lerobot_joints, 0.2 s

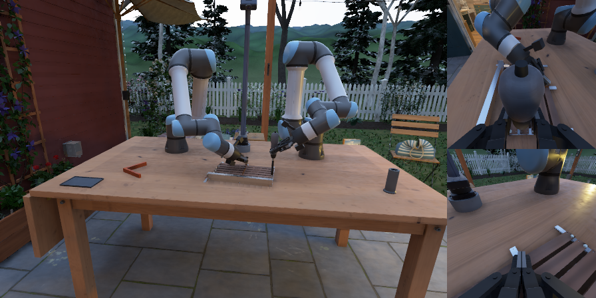R joints 22 28 114 101 43 41, 329 23 46, -68 52 -52, 61 80 1, 0. L joints -12 0 133 108 38 -121, 431 165 142, -11 -82 -57, -99 13 0, 29. Camera 1563 51 470, -95 -11 -28, -12 99 1
{"right_j1.pos": 22.0, "right_j2.pos": 27.5, "right_j3.pos": 113.7, "right_j4.pos": 101.4, "right_j5.pos": 43.0, "right_j6.pos": 41.0, "right_grip.pos": 0, "left_j1.pos": -11.6, "left_j2.pos": 0.2, "left_j3.pos": 132.9, "left_j4.pos": 107.8, "left_j5.pos": 38.4, "left_j6.pos": -121.3, "left_grip.pos": 34}

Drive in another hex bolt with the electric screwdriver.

{"right_j1.pos": 22.1, "right_j2.pos": 27.7, "right_j3.pos": 113.9, "right_j4.pos": 102.1, "right_j5.pos": 43.2, "right_j6.pos": 41.4, "right_grip.pos": 0, "left_j1.pos": -11.6, "left_j2.pos": 0.1, "left_j3.pos": 132.8, "left_j4.pos": 107.7, "left_j5.pos": 38.3, "left_j6.pos": -121.4, "left_grip.pos": 0}
